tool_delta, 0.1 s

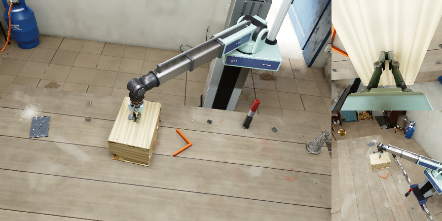R -61 1161 938, 0 100 -1, -98 0 19, 7. Base. Camera 1339, 6 75 65, 100 -8 0

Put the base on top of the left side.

R500499504500500500493
